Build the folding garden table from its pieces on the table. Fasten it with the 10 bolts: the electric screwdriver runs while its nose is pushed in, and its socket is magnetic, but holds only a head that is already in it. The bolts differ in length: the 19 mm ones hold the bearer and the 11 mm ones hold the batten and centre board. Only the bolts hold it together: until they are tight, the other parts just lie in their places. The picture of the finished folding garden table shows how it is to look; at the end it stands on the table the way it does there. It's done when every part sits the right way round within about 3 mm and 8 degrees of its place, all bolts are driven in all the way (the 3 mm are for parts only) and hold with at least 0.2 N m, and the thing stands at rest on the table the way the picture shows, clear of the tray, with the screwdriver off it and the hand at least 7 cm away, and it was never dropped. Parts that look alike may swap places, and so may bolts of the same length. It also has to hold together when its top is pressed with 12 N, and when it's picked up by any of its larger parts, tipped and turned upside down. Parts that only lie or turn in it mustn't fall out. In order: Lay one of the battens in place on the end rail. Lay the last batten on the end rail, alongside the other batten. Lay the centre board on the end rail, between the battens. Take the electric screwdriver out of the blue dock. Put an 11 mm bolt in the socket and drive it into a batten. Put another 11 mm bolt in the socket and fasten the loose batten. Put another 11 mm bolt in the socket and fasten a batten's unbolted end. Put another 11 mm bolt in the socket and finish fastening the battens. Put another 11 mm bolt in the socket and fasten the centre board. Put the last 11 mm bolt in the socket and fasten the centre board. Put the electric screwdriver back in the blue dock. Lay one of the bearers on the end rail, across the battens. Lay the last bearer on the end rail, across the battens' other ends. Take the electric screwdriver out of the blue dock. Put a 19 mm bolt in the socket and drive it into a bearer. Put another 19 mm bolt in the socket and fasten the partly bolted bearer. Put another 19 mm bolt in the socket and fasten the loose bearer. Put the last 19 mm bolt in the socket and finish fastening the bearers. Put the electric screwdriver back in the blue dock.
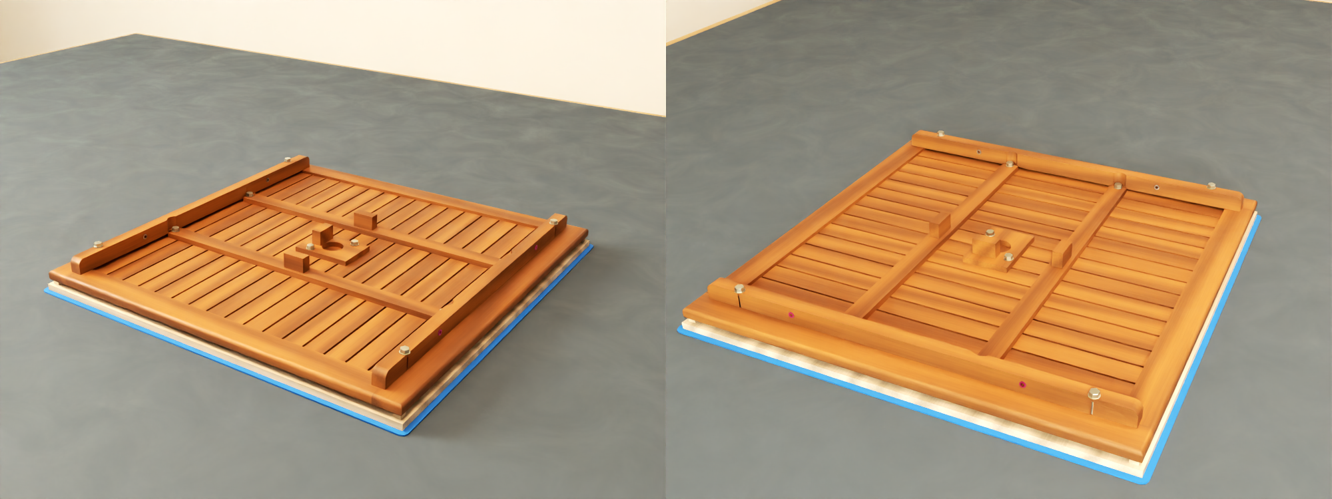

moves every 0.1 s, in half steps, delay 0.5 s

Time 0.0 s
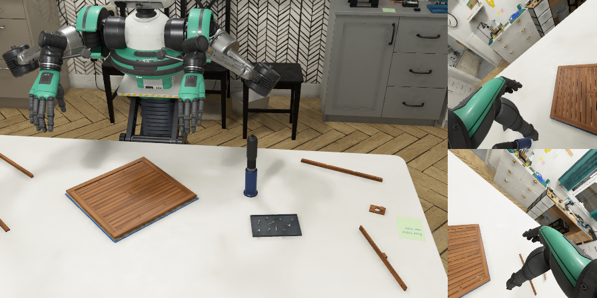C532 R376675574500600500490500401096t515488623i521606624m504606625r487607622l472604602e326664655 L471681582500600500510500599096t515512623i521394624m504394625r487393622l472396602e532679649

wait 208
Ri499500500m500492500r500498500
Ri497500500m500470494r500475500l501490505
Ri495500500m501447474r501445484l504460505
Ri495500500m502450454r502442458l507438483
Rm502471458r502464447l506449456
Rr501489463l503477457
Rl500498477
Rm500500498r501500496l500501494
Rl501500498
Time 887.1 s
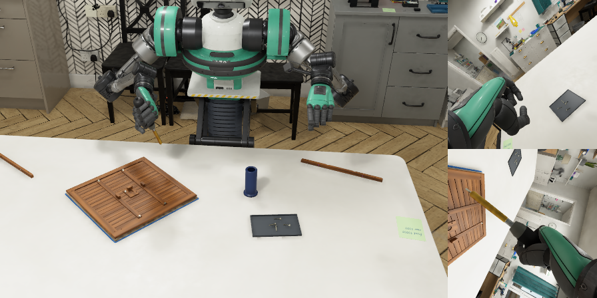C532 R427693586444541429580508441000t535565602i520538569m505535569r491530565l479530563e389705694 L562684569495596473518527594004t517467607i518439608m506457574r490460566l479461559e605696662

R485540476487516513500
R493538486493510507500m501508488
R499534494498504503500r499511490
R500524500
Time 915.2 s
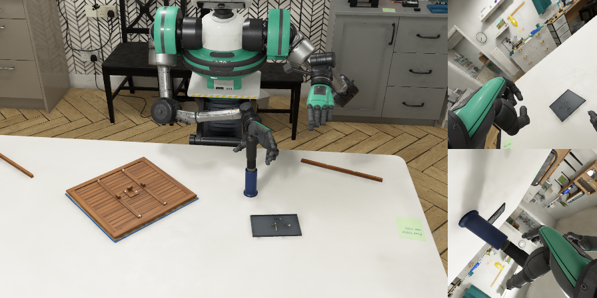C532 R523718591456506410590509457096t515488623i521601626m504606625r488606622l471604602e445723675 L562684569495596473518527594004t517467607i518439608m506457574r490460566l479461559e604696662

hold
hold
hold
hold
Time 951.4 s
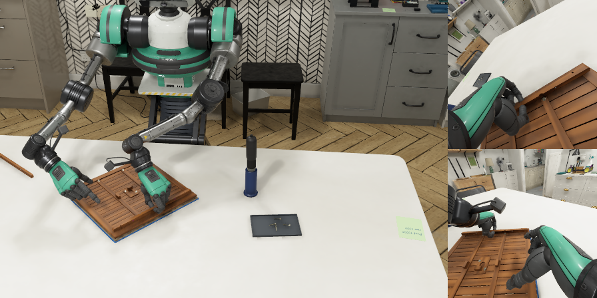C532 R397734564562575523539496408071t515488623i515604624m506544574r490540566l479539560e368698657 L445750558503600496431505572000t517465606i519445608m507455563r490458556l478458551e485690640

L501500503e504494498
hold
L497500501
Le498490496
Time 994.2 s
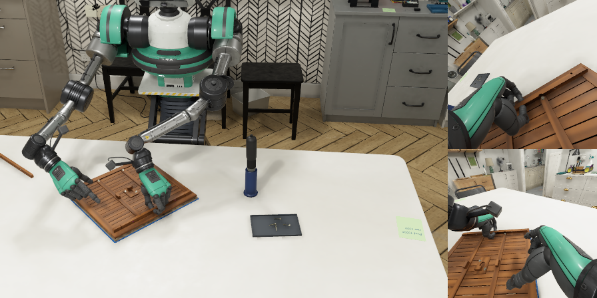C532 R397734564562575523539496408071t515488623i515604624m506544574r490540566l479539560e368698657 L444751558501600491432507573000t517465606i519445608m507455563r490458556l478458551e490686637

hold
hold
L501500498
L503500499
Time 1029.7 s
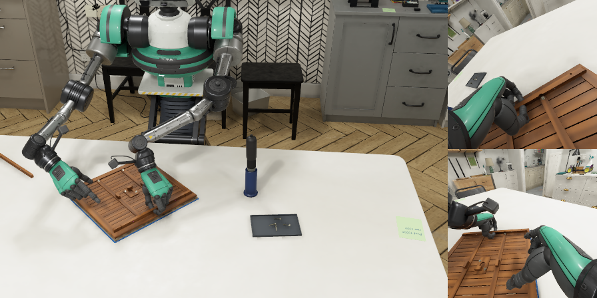C532 R397734564562575523539496408071t515488623i515604624m506544574r490540566l479539560e368698657 L444751558496600492433503574000t517466607i519445608m507455563r490457556l478458551e493686636

L500474500m500500506r500501505l500501505e510486492
L499464502m499500505r500501504l500501504
L499458502m499500504r500501504l500501504
L500464500
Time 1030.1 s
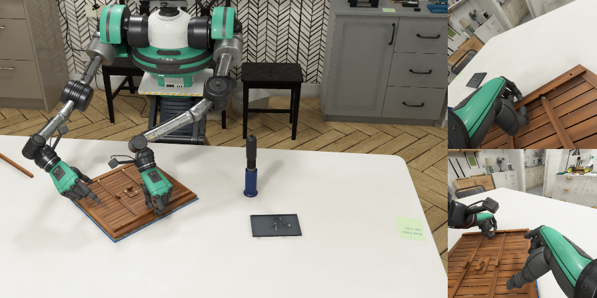C532 R397734564562575523539496408071t515488623i515604624m506544574r490540566l479539560e368698657 L444751558496600492433503574003t517467607i519444608m507455563r490457556l478458551e493686636

L500474500
L500486500
L500494500
hold
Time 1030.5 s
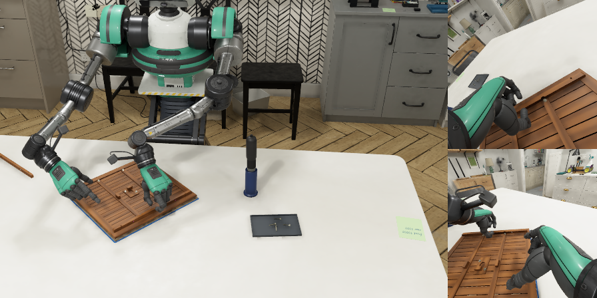C532 R397734564562575523539496408071t515488623i515604624m506544574r490540566l479539560e368698657 L444746558496600492433504574012t517472607i518434608m506456572r490459564l479460557e495684635

hold
hold
hold
hold
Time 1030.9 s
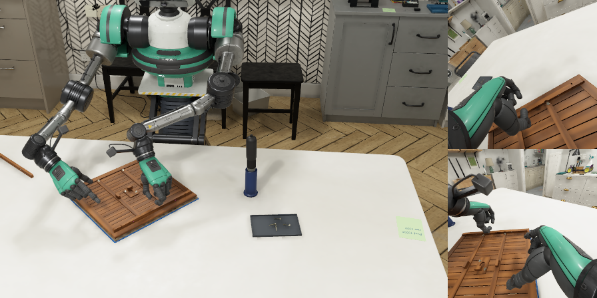C532 R397734564562575523539496408071t515488623i515604624m506544574r490540566l479539560e368698657 L444741558496600492433504574012t517472607i518434608m506456574r490460566l479461560e496682634

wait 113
R500494504t500510501i500495501 L501494503502502501500
R499484516496498500500t500516501i500489501 L501484506505504503500
R497468534491496499500t500515498i500488501 L501468510511506509500
R494446553484494499500t500513492i500492499 L501450517519510515500
R490430567480494501500t501513483i500492490 L500436522526514519500
R481428573481496504500i500490484 L501428524529516521500e537470491
R470432576482500505500t501510491i501490484 L501426524529516521500
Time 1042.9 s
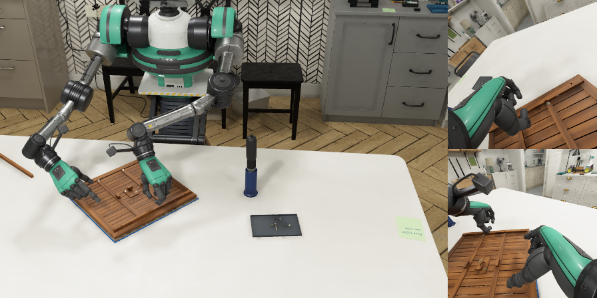C532 R397734564562575523539496408068t515490623i515602625m506544574r490540566l479539560e368698657 L444740558496600492433503574012t517472607i518434608m506456574r490460566l479461560e496682634

R458438575485506509500t501510497i502490491 L501428524531516522500
R447446578488510511500t501511499i502490497 L501430524531518522500
R435454575490514515500t500506500i501490500 L499432523531518522500
R426466571494520517500t500504500i500495500 L499432523529516521500
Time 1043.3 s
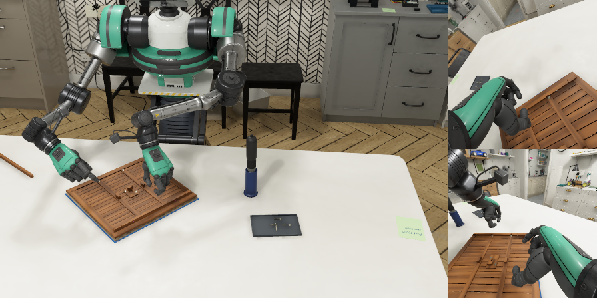C532 R395723575560578516542485411036t516513612i515584620m506544574r490540566l479539560e361706668 L444730562485599507440485578012t517472607i518434608m506456574r490460566l479461560e502679633

R419478567495524518500t500499500i500499499e462498580 L503436525528516523500
R412488562498528518500t500498499i501496498m500500499r500500499l500500499 L509438530525518524500
R408498557501532517500t500500499i501493498m500500497r500500497l500500497 L516442534523518527500
R405504555504534517500t500502499m500500497l501500497 L518444535519518529500
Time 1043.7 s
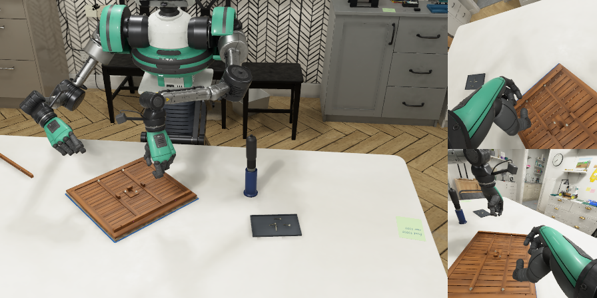C532 R388712588556583505540479411019t517524607i517573608m506544574r490540566l479539560e352710683 L443717568474593526451464579012t517472607i518434608m506456574r490460566l479461560e508674631

R406512553505536515500t500504499i500496499m500500497r500500497 L521448537518518531500
R404518550506536516500t500501501i499503502m500500502r500500502l500500502 L521448537518518531500
R405528548509536515500i499504502m500500502r500500502l500500502 L523450539518518531500e536502507
R404532545510538514500m500500502r500500502 L530452538514518530500e550498511
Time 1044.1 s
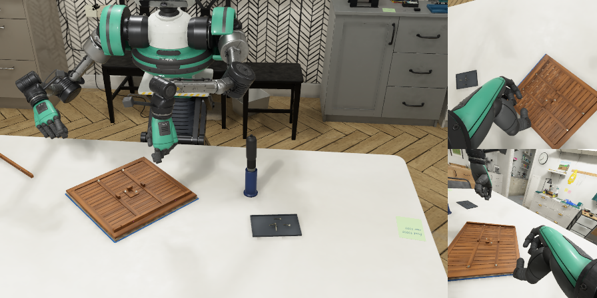C532 R369707603544590492525480405014t517526606i518566607m506543573r490540565l479539559e344710700 L444702575464579549470441575012t517472607i518434608m506456574r490460566l479461560e510671631

R405536543511538512500m500500502r500500501l500500501 L542454542505518532500
R406538542511538512500r500500501 L556456546498514532500e578520531
R408542538511538512500 L567458551493512533500
R408546536513538513500 L574460551485510531500
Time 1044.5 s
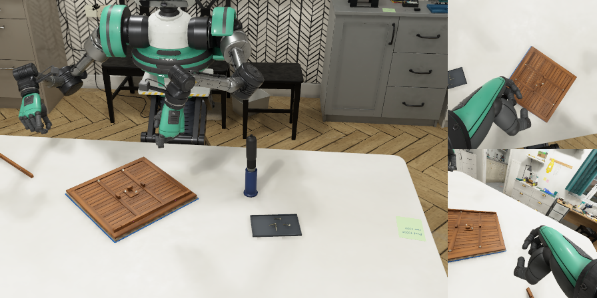C532 R350710613531594485503484401010t517529606i518563607m506543572r490540564l479539558e342710715 L448691583455564563493428569012t517472607i518434608m506456574r490460566l479461560e517673632

R406552532514538511500 L578468541478508526500
R405554529516538513500 L580474531472504518500
R407554526516536513500 L581478522466500512500
R413554524514536511500 L580482516465498506500
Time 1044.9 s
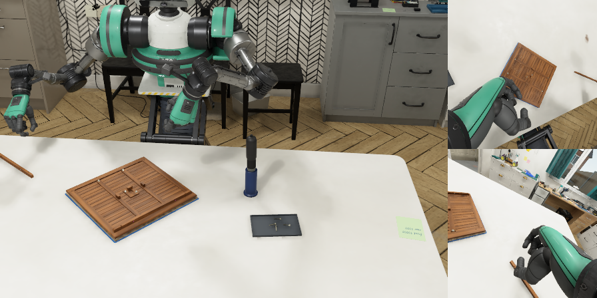C532 R332717621519597485479490403011t517528607i517566608m506543574r490540566l479539559e344710724 L456681592450552569516427567012t517472607i518434608m506456574r490460566l479461560e529675636

R418556523513534509500 L579486511463496502500
R432558520512528508500 L573488505463494498500
R451558516509520508500 L565490495465494492500
R474554511504512505500 L556492484467494485500
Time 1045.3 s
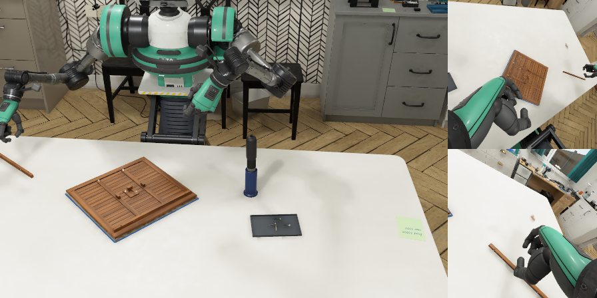C532 R313727627509599491455496411011t517528607i517566608m506543574r490540566l479539559e345710728 L472675599444555562530443577012t517472607i518434608m506456574r490460566l479461560e546679647

R490542505 L551494476466494483500
R497526501 L548496474464492482500
R500510500502500501500 L546500473465492480500
L542504472466494478500
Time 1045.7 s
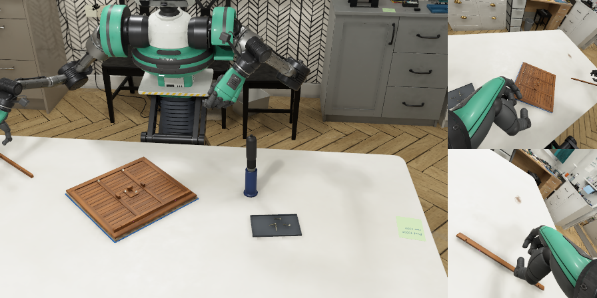C532 R298738632502600499438500421011t517528607i517566608m506543574r490540566l479539559e345710727 L487673600442569544527465590012t517472607i518434608m506456574r490460566l479461560e559678660

L535510468469494478500
R500500500 L528516464470496476500
L522522462472496473500
L519526463472498470500
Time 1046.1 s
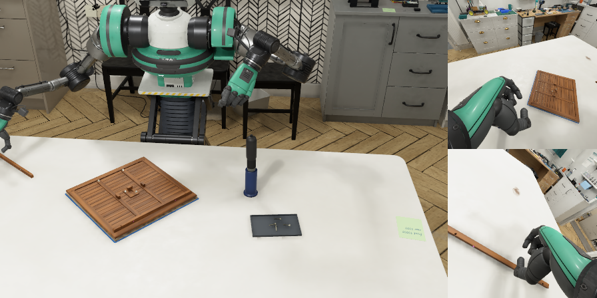C532 R296745633500600500436500424011t517528607i517566608m506543574r490540566l479539559e346711728 L498672595450584523520485597012t517472607i518434608m506456574r490460566l479461560e565675667

L519528463472498470500
L521528464472498473500
L520528465472496473500
L515524469475496476500
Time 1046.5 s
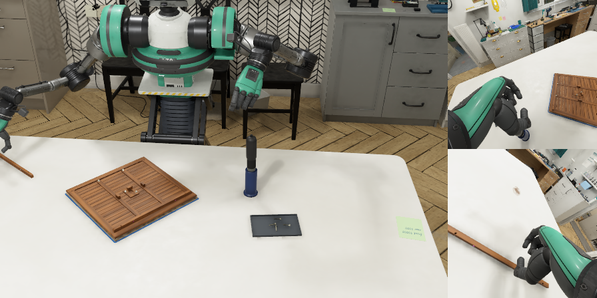C532 R296745633500600500436500423011t517528607i517566608m506543574r490540566l479539559e346711728 L505675587464593502516504599012t517472607i518434608m506456574r490460566l479461560e568673671

L510518478483498482500
L506508487489500488500
hold
hold
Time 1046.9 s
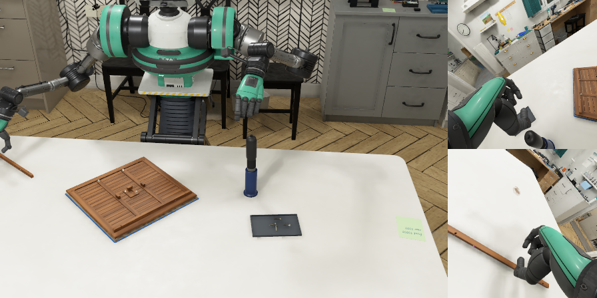C532 R296745633500600500436500423011t517528607i517566608m506543574r490540566l479539559e346711728 L510681579483597484517519597012t517472607i518434608m506456574r490460566l479461560e569674672

hold
hold
hold
hold
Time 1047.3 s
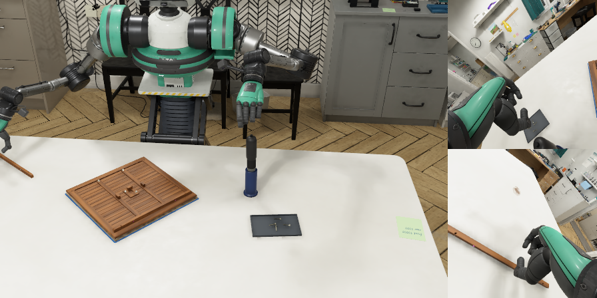C532 R296745633500600500436500424011t517528607i517566608m506543574r490540566l479539559e346711728 L512684574495596473519528594012t517472607i518434608m506456574r490460566l479461560e569675673

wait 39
R503502502
R509508504
R517516506
R527524510
R526528512
R522528510
R513526506
R505524503
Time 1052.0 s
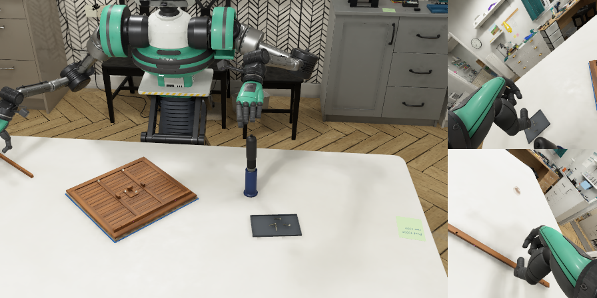C532 R296746633500600500436500424011t517528607i517566608m506543574r490540566l479539559e347711728 L512684574495596473518528594012t517472607i518434608m506456574r490460566l479461560e569675673

R501518503498500499500
R500512500
hold
hold
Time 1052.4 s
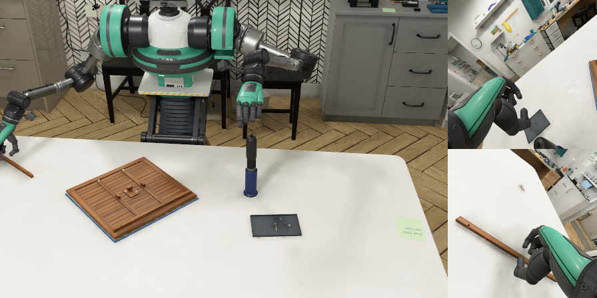C532 R301751635500600500436500424011t517528607i517566608m506543574r490540566l479539559e351714731 L512684574495596473518528594012t517472607i518434608m506456574r490460566l479461560e569675673

Rt500501500i500499500
R500500500t501505500i501495500
hold
Rt500504500i500495500
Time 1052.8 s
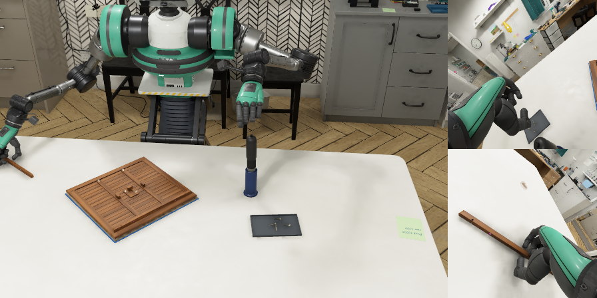C532 R302755636501600499436500423011t517528607i517566608m506543574r490540566l479539559e352714732 L512684574495596473519528594012t517472607i518434608m506456574r490460566l479461560e569675673

Ri501495500
Ri501495500
Rt500502500i501495500
Rt500503500i500495500
Rt500499499i499499499
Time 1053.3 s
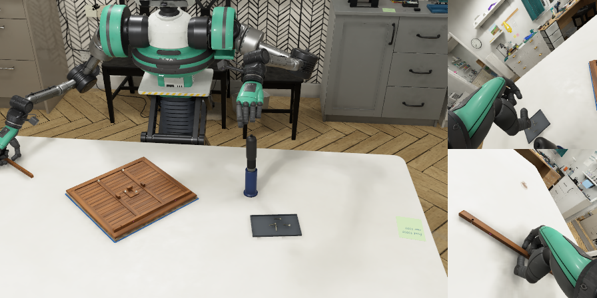C532 R302755635501600499436500423006t518532607i518562608m506543574r490540566l479539559e352715732 L512684574495596473518528594012t517472607i518434608m506456574r490460566l479461560e569675673

Rt500501498i500497498m500500499r500500499
Rt501504497i501495496m500500497r500500497l500500498
hold
Rt501505498i501495497m500500497r500500497l501500497
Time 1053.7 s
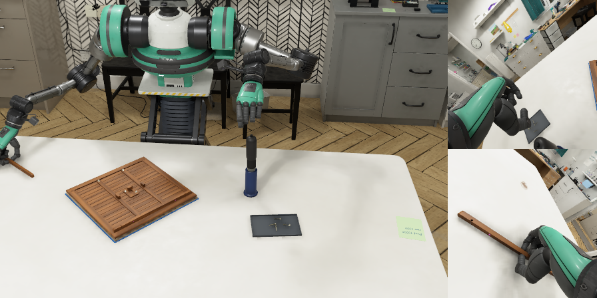C532 R302755635501600499436500423001t517534607i519557608m506543574r490540566l479539559e352715732 L512684574495596473518528594012t517472607i518434608m506456574r490460566l479461560e569675673

Rm500500497r500500497
Rt500505498m500500497l501501497
Rm500500497r500500497
Rm500500497l500500498
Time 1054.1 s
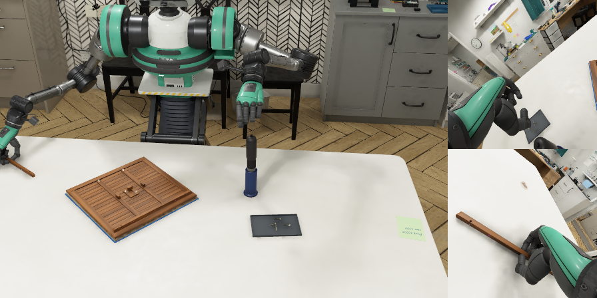C532 R302755635501600499436500423000t517534606i519555608m506543573r490540565l479539559e352715732 L512684574495596473518528594012t517472607i518434608m506456574r490460566l479461560e569675673

Rm500500497r500501497l500500498
Rm500500497
Rr500501498l500501498
Rm500501498r500501498
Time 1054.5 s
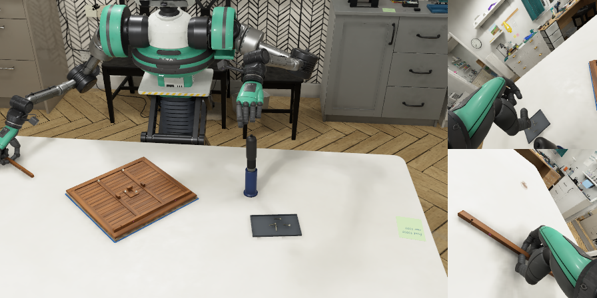C532 R302755635500600499436500423000t518535606i519555608m506543569r490540561l480539555e352715732 L512684574495596473518528594012t517472607i518434608m506456574r490460566l479461560e569675673

Ri501494497
Rm500501499r499501499l500501499
R500494500r499502499 L494502501501502498500
R500482500 L480506501504506498500
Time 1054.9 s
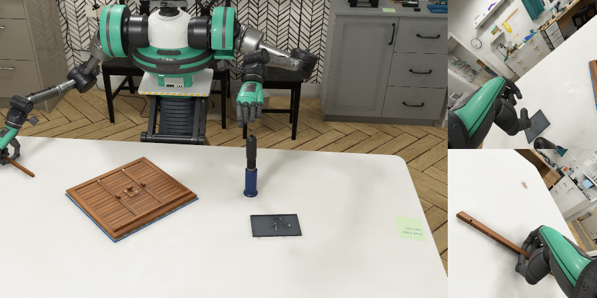C532 R302755635501600499436500423000t517535606i519555608m506543565r490541558l479540553e352715732 L512684574495596473518528594012t517472607i518434608m506456574r490460566l479461560e569675673

R502468501l500501500 L459512504506512494500
R504452498500498500500 L434520507511520490500
R516448489501492498500 L412528510514526485500
R538454475501484498500 L399532509517528485500
R561468461502476497500 L395536508519528486500
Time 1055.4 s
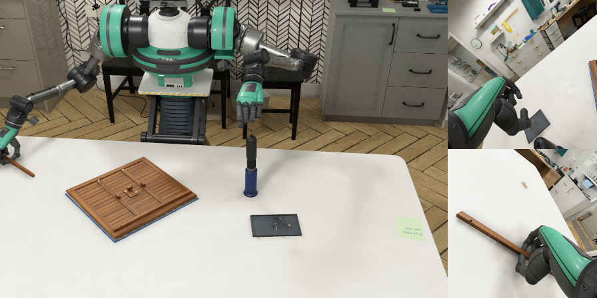C532 R302755635501600499436500423000t517535606i519555608m506545563r490542556l479541551e352714732 L512684574495596473519528594012t517472607i518434608m506456574r490460566l479461560e569675673

R578478450502470494500 L396538509521528490500
R590482446502464494500 L399540509522528492500
R596482448502462494500 L403544511521528497500
R597482453500462496500 L404548512522528500500
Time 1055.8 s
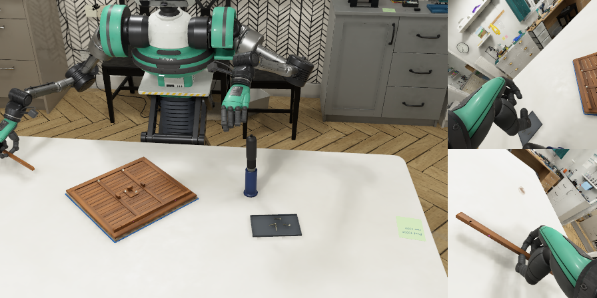C532 R303748635500600499436500423000t517535606i519555608m506545563r490543556l478542551e350713731 L503687576498598479529521593012t517472607i518434608m506456574r490460566l479461560e563679665

R599484457500462496500 L407552511523526505500
R600484460499460494500 L408556510523526508500
R599484461498460496500 L409562508521524511500
R597486465498460496500 L410566511520524513500
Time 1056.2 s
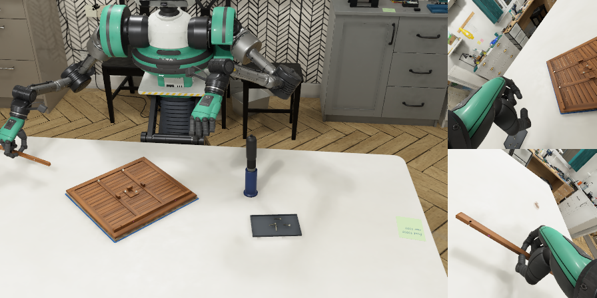C532 R318742626503600501454502411000t517535606i519555608m506545563r490543556l478542551e347712727 L480696578504600494550503586012t517472607i518434608m506456574r490460566l479461560e549684651

R599488469499460497500 L410568511520524517500
R597492475498460499500 L414570508520526520500
R595496478497460498500 L416574508519524522500
R592498483496460500500 L419574507519524522500
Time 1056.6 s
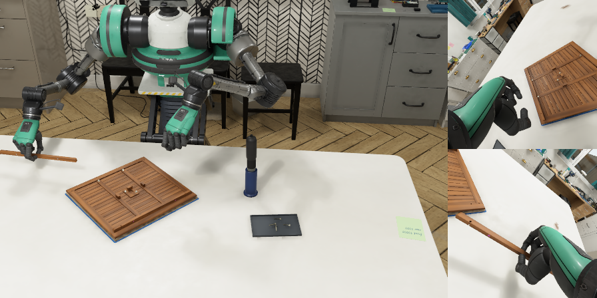C532 R338738617505600503479504402000t517535606i519555608m506545563r490543556l478542551e345711720 L461706581502600510566491575012t517472607i518434608m506456574r490460566l479461560e536688644

R591500488496460500500 L422572507516524523500
R592502490497460501500 L432564506515520521500
R590506494497460501500 L452548505511514516500
R588508497496460502500 L472528503505508510500
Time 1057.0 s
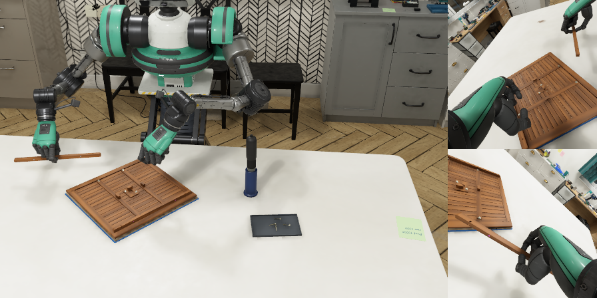C532 R355736611505600504503504400000t517535606i519555608m506545563r490543556l478542551e343711713 L444718583496597522577489562012t517472607i518434608m506456574r490460566l479461560e522693641

R585512501494460501500 L488512500
R576516504494464501500
R563522505497472501500
R546530503498480499500
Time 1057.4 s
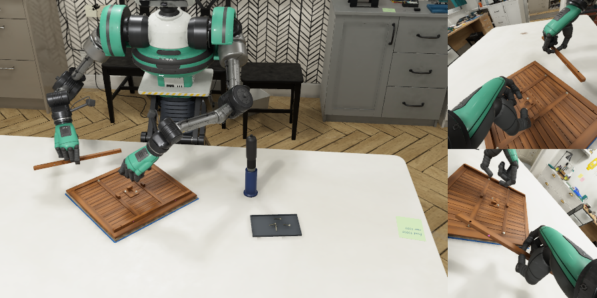C532 R376736607504600503534502406000t517535606i519555608m506545563r490543556l478542551e345712706 L426734585487591538589494545012t517472607i518434608m506456574r490460566l479461560e507696641

R523536501
R509538501500496500500
R502530501
R502518501
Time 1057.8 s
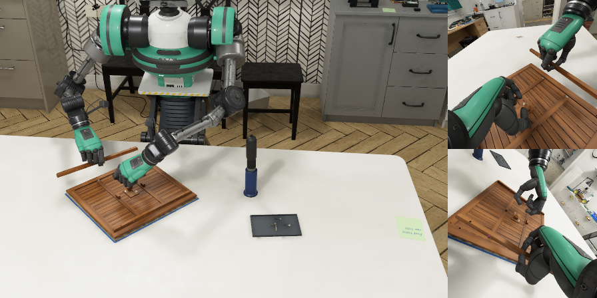C532 R393739607501600501558500419000t517535606i519555608m506545563r490543556l478542551e348713700 L422738585484590541591497541012t517472607i518434608m506456574r490460566l479461560e502697641

hold
hold
hold
hold
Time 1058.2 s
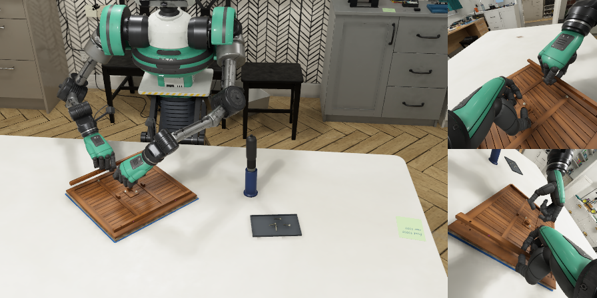C532 R399746607501600501566500425000t517535606i519555608m506545563r490543556l478542551e350715700 L422738585484590541591497542012t517472607i518434608m506456574r490460566l479461560e502697641

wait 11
Ri501494496
hold
hold
hold
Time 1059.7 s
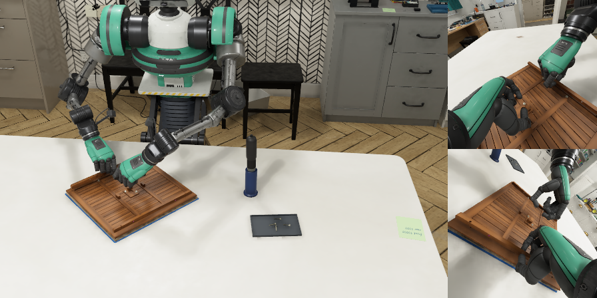C532 R399748608501600501566500425000t517535606i519555608m506545563r490543556l478542551e351715700 L422738585484590541591497542012t517472607i518434608m506456574r490460566l479461560e502697641

Rt500504498
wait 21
R499500502498500499500
R497500501498500496500
R496502502496502495500e503506514
R494504501494504494500
R496506502494504494500
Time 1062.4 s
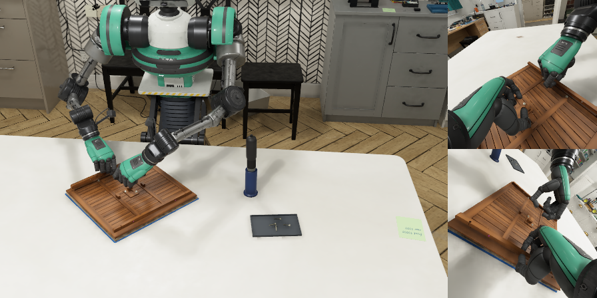C532 R399748608501600501566500425000t517535606i519555608m506545563r490543556l478542551e351715700 L422738585484590541591497542012t517472607i518434608m506456574r490460566l479461560e502697641

R499506502
R502506501499500497500
R502506501t499504499
R502504501
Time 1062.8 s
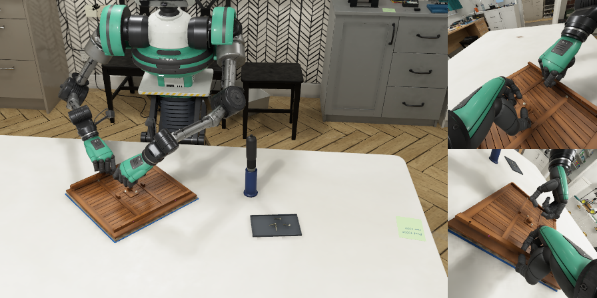C532 R399748608503600499565497424000t517535606i519555608m506545563r490543556l478542551e351716702 L422738585484590541591497542012t517472607i518434608m506456574r490460566l479461560e502697641

R501502498
hold
R501500498t501504498
hold
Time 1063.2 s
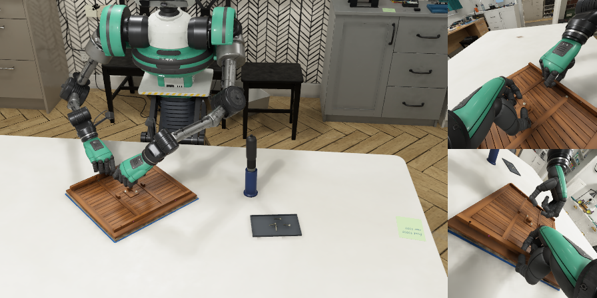C532 R399750608506600497564494423000t517535606i519555608m506545563r490543556l478542551e351716704 L422738585484590541591497542012t517472607i518434608m506456574r490460566l479461560e502697641

R503500499
hold
R501500503
R498500503
